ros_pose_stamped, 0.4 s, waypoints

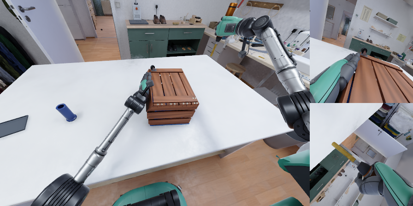R 745 -539 1113, 87 -49 -12, 47 87 -14, 0, tips 34 64 102, 20 39 66, 6 38 66, -9 34 62, -22 32 59. L 606 -155 876, 35 -82 -46, -94 -29 -20, 29, tips 51 -105 74, 27 -144 96, 4 -154 102, -18 -145 98, -40 -123 85. Base. Head -14 37. Camera 162 -19 1243, 65 -19 -74, -23 -97 4
right_pose: {position: {x: 0.7452, y: -0.5395, z: 1.1134}, orientation: {x: 0.137, y: 0.734, z: -0.215, w: 0.629}}
right_gripper: {position: 0.0000}
right_thumb: {thumb_x: 0.0344, thumb_y: 0.0645, thumb_z: 0.1022}
right_index: {index_x: 0.0200, index_y: 0.0389, index_z: 0.0663}
right_middle: {middle_x: 0.0055, middle_y: 0.0376, middle_z: 0.0663}
right_ring: {ring_x: -0.0093, ring_y: 0.0339, ring_z: 0.0618}
right_little: {little_x: -0.0219, little_y: 0.0321, little_z: 0.0592}
left_pose: {position: {x: 0.6064, y: -0.1549, z: 0.8761}, orientation: {x: 0.654, y: -0.550, z: 0.464, w: 0.235}}
left_gripper: {position: 0.0287}
left_thumb: {thumb_x: 0.0508, thumb_y: -0.1052, thumb_z: 0.0741}
left_index: {index_x: 0.0265, index_y: -0.1438, index_z: 0.0963}
left_middle: {middle_x: 0.0040, middle_y: -0.1540, middle_z: 0.1015}
left_ring: {ring_x: -0.0175, ring_y: -0.1446, ring_z: 0.0976}
left_little: {little_x: -0.0402, little_y: -0.1227, little_z: 0.0847}
base: {forward: 0.0000, left: 0.0000, turn_left: 0.000}
head: {pan: -0.240, tilt: 0.652}

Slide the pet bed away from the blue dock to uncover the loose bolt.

right_pose: {position: {x: 0.7454, y: -0.5410, z: 1.1131}, orientation: {x: 0.138, y: 0.736, z: -0.213, w: 0.627}}
right_thumb: {thumb_x: 0.0341, thumb_y: 0.0649, thumb_z: 0.1022}
right_index: {index_x: 0.0209, index_y: 0.0466, index_z: 0.0566}
right_middle: {middle_x: 0.0051, middle_y: 0.0475, middle_z: 0.0584}
right_ring: {ring_x: -0.0105, ring_y: 0.0438, ring_z: 0.0547}
right_little: {little_x: -0.0213, little_y: 0.0395, little_z: 0.0485}
left_pose: {position: {x: 0.6056, y: -0.1717, z: 0.8725}, orientation: {x: 0.656, y: -0.546, z: 0.469, w: 0.228}}
left_gripper: {position: 0.0282}
left_thumb: {thumb_x: 0.0508, thumb_y: -0.1051, thumb_z: 0.0742}
left_index: {index_x: 0.0265, index_y: -0.1434, index_z: 0.0967}
left_middle: {middle_x: 0.0040, middle_y: -0.1530, middle_z: 0.1015}
left_ring: {ring_x: -0.0170, ring_y: -0.1443, ring_z: 0.0969}
left_little: {little_x: -0.0403, little_y: -0.1226, little_z: 0.0848}
